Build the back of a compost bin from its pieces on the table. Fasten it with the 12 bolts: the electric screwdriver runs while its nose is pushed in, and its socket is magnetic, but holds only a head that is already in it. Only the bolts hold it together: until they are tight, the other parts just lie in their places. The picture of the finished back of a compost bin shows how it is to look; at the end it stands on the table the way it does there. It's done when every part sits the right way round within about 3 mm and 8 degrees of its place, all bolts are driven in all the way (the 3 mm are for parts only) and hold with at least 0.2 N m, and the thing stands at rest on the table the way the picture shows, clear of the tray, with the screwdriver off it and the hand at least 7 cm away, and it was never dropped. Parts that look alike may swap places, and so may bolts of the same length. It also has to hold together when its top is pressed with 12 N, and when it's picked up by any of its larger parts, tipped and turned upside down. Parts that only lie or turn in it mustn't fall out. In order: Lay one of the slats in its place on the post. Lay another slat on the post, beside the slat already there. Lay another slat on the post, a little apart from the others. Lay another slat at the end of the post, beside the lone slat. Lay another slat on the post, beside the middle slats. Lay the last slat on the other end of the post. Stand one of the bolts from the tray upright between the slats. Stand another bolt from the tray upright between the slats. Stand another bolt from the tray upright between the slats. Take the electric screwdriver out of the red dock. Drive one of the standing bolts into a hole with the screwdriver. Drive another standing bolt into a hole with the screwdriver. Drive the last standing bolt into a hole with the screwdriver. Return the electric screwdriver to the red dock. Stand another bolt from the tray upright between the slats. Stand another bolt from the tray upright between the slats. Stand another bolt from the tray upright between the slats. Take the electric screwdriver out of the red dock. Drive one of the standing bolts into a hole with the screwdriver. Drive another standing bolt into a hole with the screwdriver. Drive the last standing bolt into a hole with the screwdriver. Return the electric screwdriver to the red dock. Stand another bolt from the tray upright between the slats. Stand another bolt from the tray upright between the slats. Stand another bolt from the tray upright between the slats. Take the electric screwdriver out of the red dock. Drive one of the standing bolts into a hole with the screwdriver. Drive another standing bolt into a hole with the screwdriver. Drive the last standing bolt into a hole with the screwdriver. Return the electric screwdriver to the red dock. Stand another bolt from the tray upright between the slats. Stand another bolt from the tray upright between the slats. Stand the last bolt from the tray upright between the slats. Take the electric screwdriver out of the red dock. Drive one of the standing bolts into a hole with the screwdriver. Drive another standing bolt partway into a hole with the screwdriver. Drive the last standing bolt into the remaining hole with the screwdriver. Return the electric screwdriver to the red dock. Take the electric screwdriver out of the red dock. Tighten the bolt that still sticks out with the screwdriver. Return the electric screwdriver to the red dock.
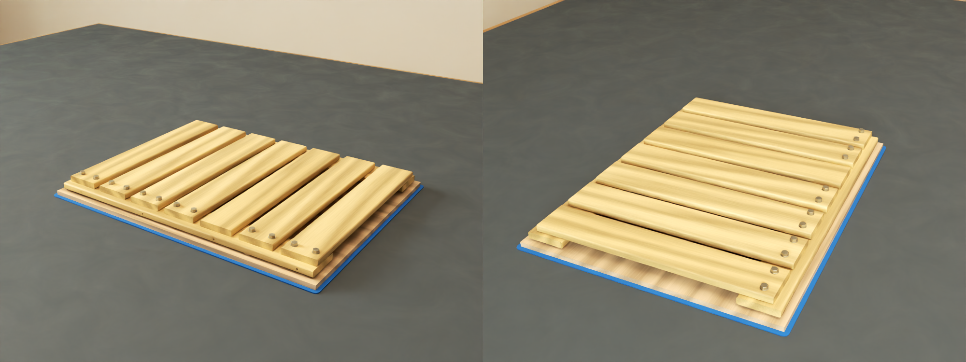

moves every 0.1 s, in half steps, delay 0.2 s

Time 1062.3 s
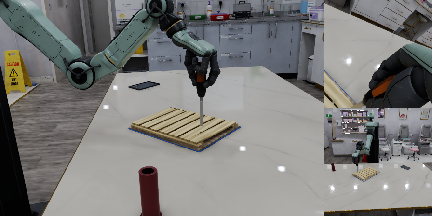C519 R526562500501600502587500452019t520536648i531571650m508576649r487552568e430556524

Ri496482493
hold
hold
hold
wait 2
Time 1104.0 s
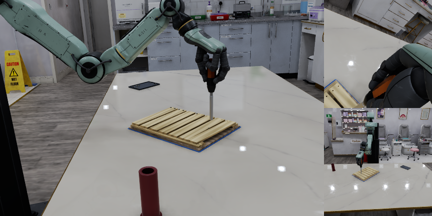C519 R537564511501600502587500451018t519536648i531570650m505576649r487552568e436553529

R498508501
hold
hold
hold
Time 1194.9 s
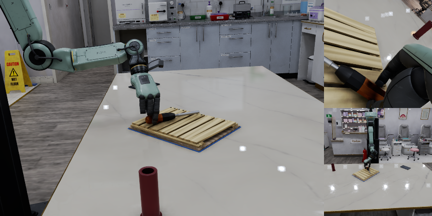C519 R485602528501600501529501404013t519534648i520579650m508553581r487550572e386542543

Rt501512497i502488496m500500496r500501497
Rt501513497i502487496m500500496r500501497
Rt501513497i502486497m500500497r500501497
Ri502487497m500501498
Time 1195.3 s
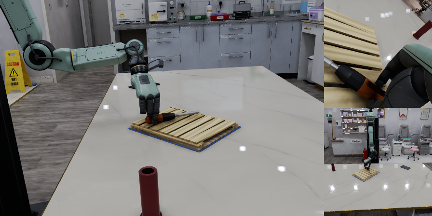C519 R485602528501600501529501404011t520535648i521578649m509553578r487551570e386542543

Rm500501498
Rt501512497i502488497r500500499
Rt501513497i502487497
Ri502487496
Ri502486496
hold
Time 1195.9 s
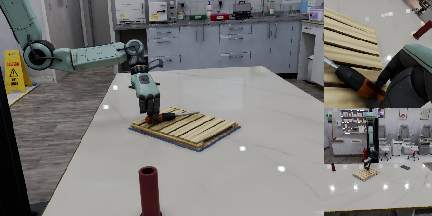C519 R485602528501600501529501404012t520535648i521578650m509554576r487551568e386542543

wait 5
R501498502
R501486502
R504474502
R506468501
R507466502i502487496
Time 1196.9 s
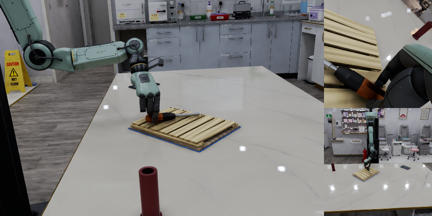C519 R485599529501600501529501404012t520535648i521578650m509554576r487551568e386542543

R507466502t502514496
R508468501
R508468501
R511468502
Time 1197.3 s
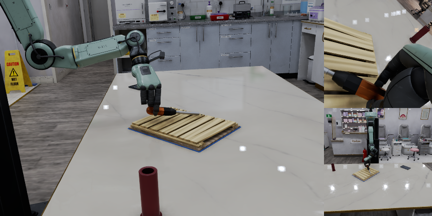C519 R487592529501600501529501404012t520535648i521578650m509554576r487551568e388542543

R511468504
R511468504
R512470506
R512470506
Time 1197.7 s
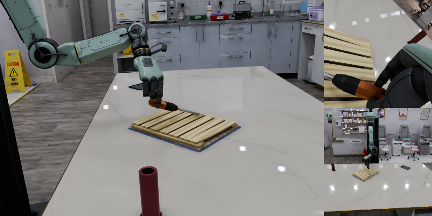C519 R489585530501600501529501404012t520535648i521578650m509554576r487551568e391541544

R514470505
R515472503
R516474505
R516474508
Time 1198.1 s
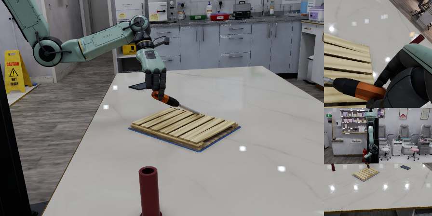C519 R493579531501600501529501404012t520535648i521578650m509554576r487551568e395539545

R518474507
R520474507502500499500
R519476505
R522476506
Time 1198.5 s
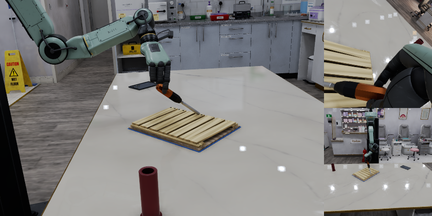C519 R497574532501600501529501404012t520535648i521578650m509554576r487551568e400537546

R522478506
R523478507
R523480507
R523480507
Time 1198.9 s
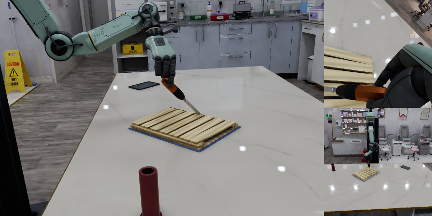C519 R502569534501600501529501404012t520535648i521578650m509554576r487551568e406535547

R520478507
R518474504
R512472503
R510468503
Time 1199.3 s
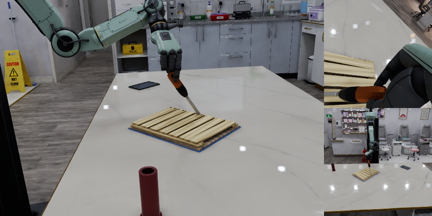C519 R506564535501600501529501404012t520535648i521578650m509554576r487551568e411532548

R507466502
R504468502
R505468504
R507468502
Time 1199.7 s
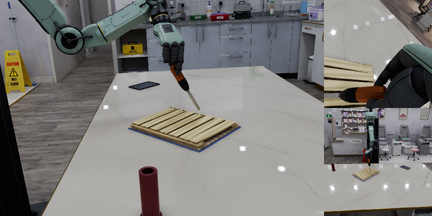C519 R508558536501600502529501404012t520535648i521578650m509554576r487551568e414530549

R506468501
R504468502
R504466502
R504468502
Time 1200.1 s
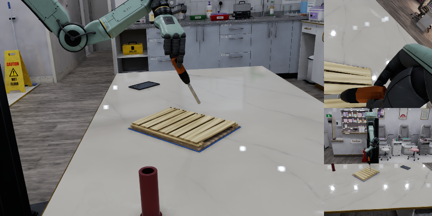C519 R509551536501600501529501404012t520535648i521578650m509554576r487551568e417528549

R504470502
R503474500
R503484500
hold
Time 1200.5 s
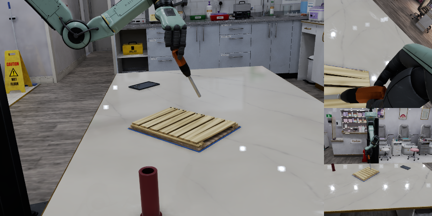C519 R510545537501600502529501404012t520535648i521578650m509554576r487551568e420526550

hold
hold
hold
hold
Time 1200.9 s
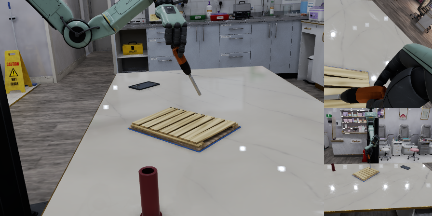C519 R511544537501600502529501404012t520535648i521578650m509554576r487551568e421525550

hold
hold
hold
hold
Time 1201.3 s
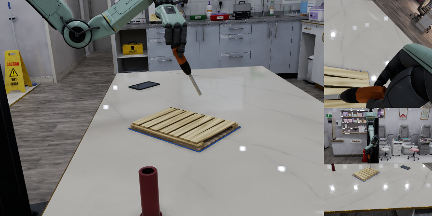C519 R511544537501600502529501404012t520535648i521578650m509554576r487551568e421525550

hold
hold
hold
hold
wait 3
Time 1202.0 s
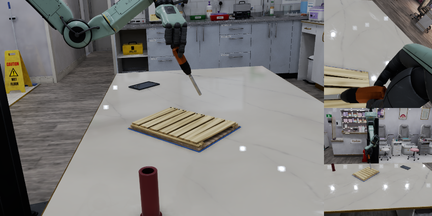C519 R511544537501600502529501404012t520535648i521578650m509554576r487551568e421525550

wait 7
Rt502514496
hold
R499498498500496500500
R499498498500490500500
R500498500500484500500
R500498500500478500500
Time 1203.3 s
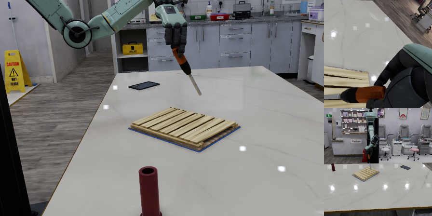C519 R510544536501600501531501405012t520535648i521578650m509554576r487551568e420526550

R499498498502478499500
R499498498502478499500
R500498500499482498500
R500498500499488498500
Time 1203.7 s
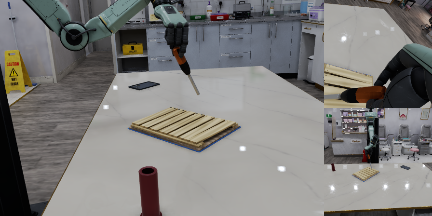C519 R510544537500600502546502411012t520535648i521578650m509554576r487551568e417528548

hold
hold
hold
hold
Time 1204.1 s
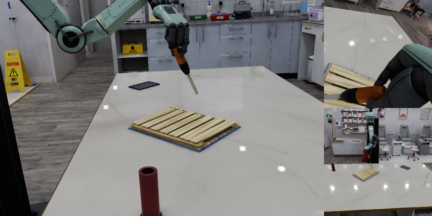C519 R510544537501600501552501415012t520535648i521578650m509554576r487551568e416529548

hold
hold
hold
R497498500504500495500
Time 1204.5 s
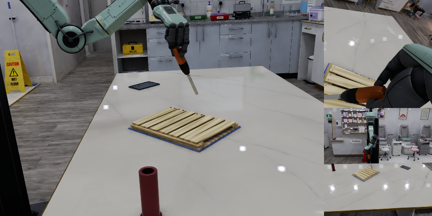C519 R510544537501600501552501415012t520535648i521578650m509554576r487551568e416529548

R497498500507500490500
R496498498512500483500
R496498495515500476500
R494500495517500472500
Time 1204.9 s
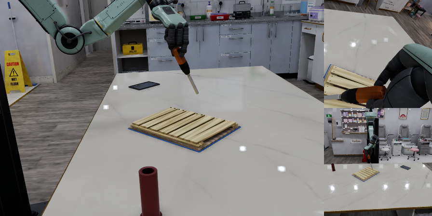C519 R510544537506600505552501415012t520535648i521578650m509554576r487551568e412531546

R493500498518500471500
R495498496518500474500
R495498496516500475500
R496500498514500479500
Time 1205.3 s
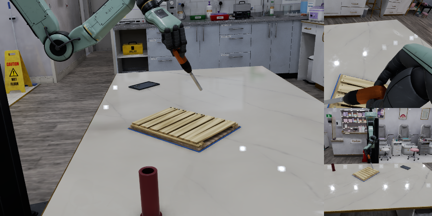C519 R510544537526595517553501415012t520535648i521578650m509554576r487551568e401537543

R496500498509500486500
R497498500504500492500
hold
R500498500
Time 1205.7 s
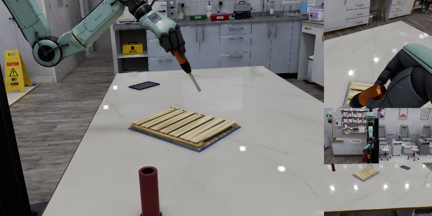C519 R510544536538589525553502415012t520535648i521578650m509554576r487551568e395540541

hold
hold
hold
hold
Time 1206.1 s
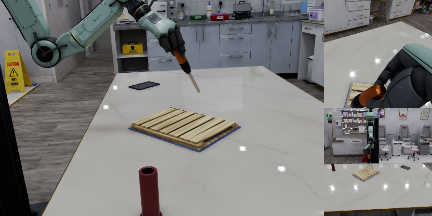C519 R510544536538589525553501415012t520535648i521578650m509554576r487551568e394540541

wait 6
R500498500498500501500
R500498500496500505500
R500498500494500509500
R501496502491500514500
R504496502491500517500
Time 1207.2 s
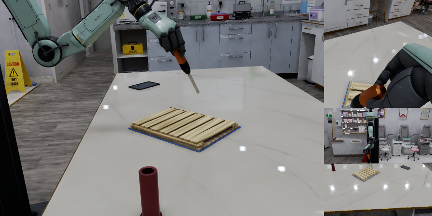C519 R510544536535591523553501415012t520535648i521578650m509554576r487551568e397539542

R504496502489500518500
R502496503489500518500
R502496503489500518500
R501498502488500517500
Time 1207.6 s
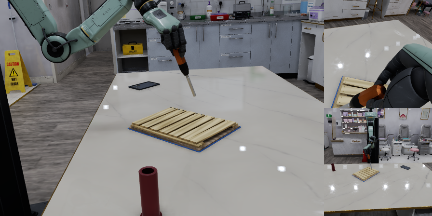C519 R510544536522596515553502415012t520535648i521578650m509554576r487551568e405535544

R503498500488500517500
R504498502491500517500
R502496503491500517500
R501496502491500512500
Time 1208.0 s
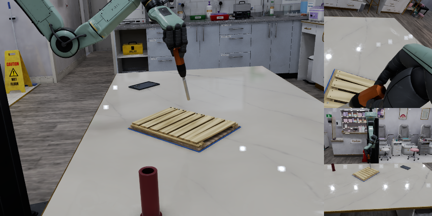C519 R510544536508599507552501415012t520535648i521578650m509554576r487551568e412531546

R501498502493500508500
R500498500496500505500
hold
hold
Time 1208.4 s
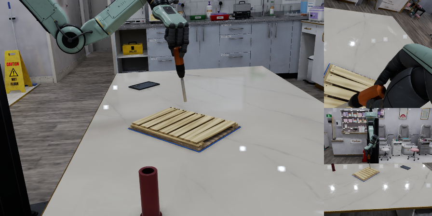C519 R510544537501600502552501415012t520535648i521578650m509554576r487551568e416529548

hold
hold
hold
hold
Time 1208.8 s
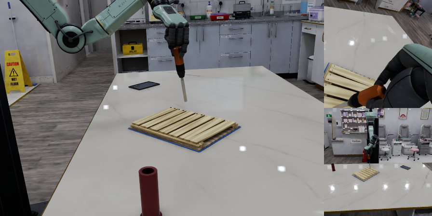C519 R510544536501600501552501415012t520535648i521578650m509554576r487551568e416529548

hold
hold
hold
hold
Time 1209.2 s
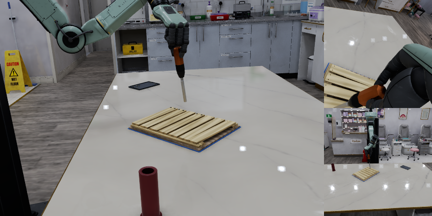C519 R510544536501600501552501415012t520535648i521578650m509554576r487551568e416529548

Rt501514496
hold
hold
hold
hold
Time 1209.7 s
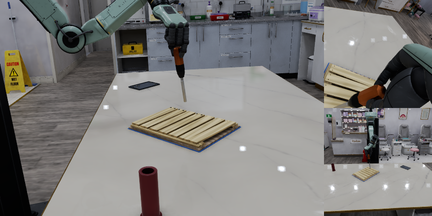C519 R510544536501600501552501415012t520535648i521578650m509554576r487551568e416529548

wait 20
R500498500502500496500
R499498498506500491500
R496498498511500484500
R493498498516500478500
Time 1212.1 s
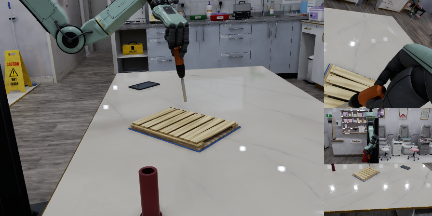C519 R510544536504600503552501415012t520535648i521578650m509554576r487551568e414530547

R492498496518500474500
R493498498517500472500t501514496
R496500498513500478500
R496500498511500484500
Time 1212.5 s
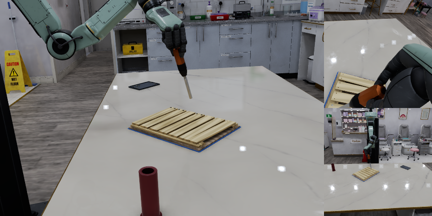C519 R510544537522596515553501415012t520535648i521578650m509554576r487551568e404535544

R497498500506500491500
hold
hold
hold
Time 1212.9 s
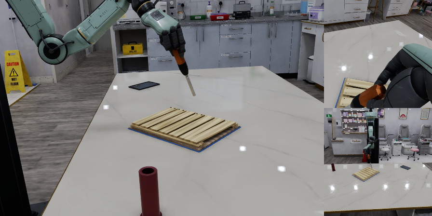C519 R510544536529594520553501415012t519535648i521578650m509554576r487551568e400537542

R500498500
hold
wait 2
R500498500
hold
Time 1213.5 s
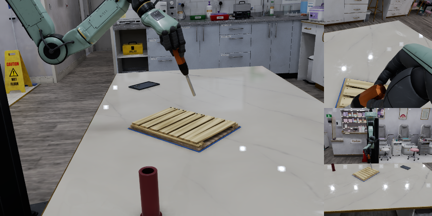C519 R510544537529594519553501415012t519535648i521578650m509554576r487551568e400537543

hold
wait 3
R500498500498500504500t502514496
R503498500494500509500
R504498502492500513500
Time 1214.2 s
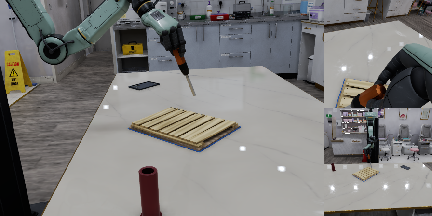C519 R510544536529594519553501415012t519535648i521578650m509554576r487551568e401537543

R502498503489500516500
R501496502489500516500
R503496500491500517500
R503496500491500517500
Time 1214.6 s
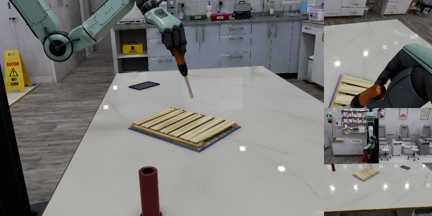C519 R510544537519597513553501415012t519535648i521578650m509554576r487551568e407534545

R503496500489500516500
R501498502491500514500
R501498502491500512500
R501498502494500509500t502514496
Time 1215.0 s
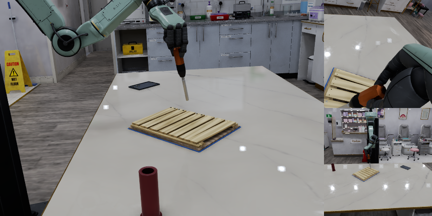C519 R510544536506600505552501415012t520535648i521578650m509554576r487551568e414530547

hold
hold
hold
hold
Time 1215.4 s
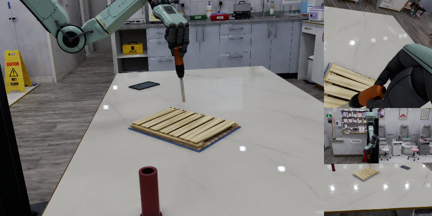C519 R510544537501600502552502415012t520535648i521578650m509554576r487551568e416529547

hold
hold
hold
hold
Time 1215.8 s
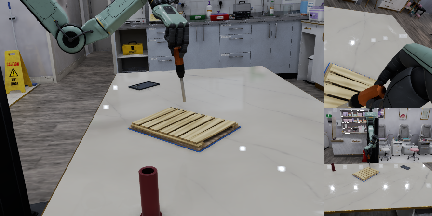C519 R510544537501600502552501415012t520535648i521578650m509554576r487551568e416529547

hold
hold
hold
hold
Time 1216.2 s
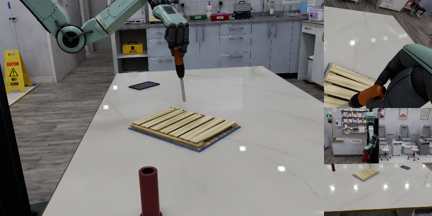C519 R510544537501600502552501415012t520535648i521578650m509554576r487551568e416529547

hold
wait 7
Ri502487497
hold
hold
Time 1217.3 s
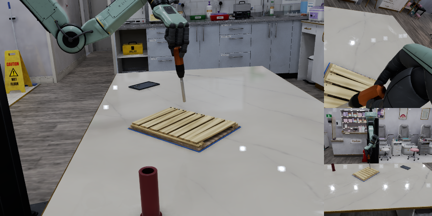C519 R510544537501600502552501415012t520535648i521578650m509554576r487551568e416529547

hold
hold
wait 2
R500496500
R500484500
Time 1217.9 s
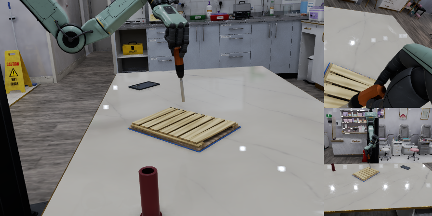C519 R510544537501600502552501415011t520536648i521578650m509554576r487551568e416529547

R499470496498500501500
R496468478
R492472456498504501500
R488478431498506501500
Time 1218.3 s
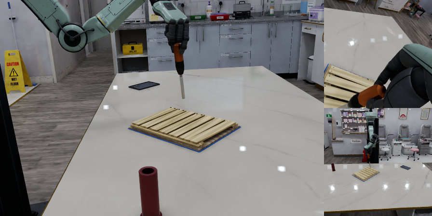C519 R510539535500600501552501415011t520536648i521578650m509554576r487551568e417528547

R486482412498506501500
R485488404498506504500
R487490404498506504500
R487490407497506502500i502486496
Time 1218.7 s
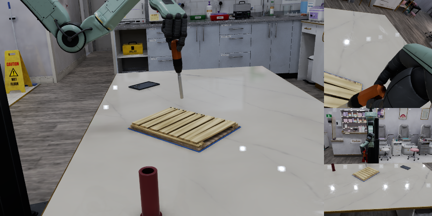C519 R507536516498600500548501412011t520536648i521578650m509554576r487551568e418528540

R485488408497506502500
R483488405497506502500
R483490402497506502500
R485488404496508501500
